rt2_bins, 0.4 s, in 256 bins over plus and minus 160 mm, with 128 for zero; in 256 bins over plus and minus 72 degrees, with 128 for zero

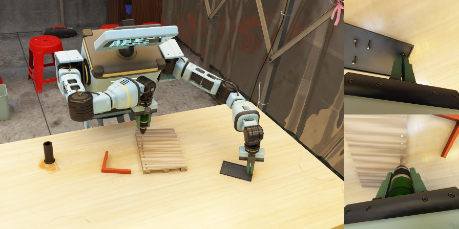R 324 22 159, 0 0 -100, 1 -100 0, 38. L 635 440 17, 7 10 -99, 57 81 12, 4. Base. Camera 1657 -544 1150, -74 40 -54, 42 90 9

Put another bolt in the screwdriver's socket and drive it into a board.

0 128 128 127 128 128 128 254 126 126 128 128 128 128 239 128 128 128
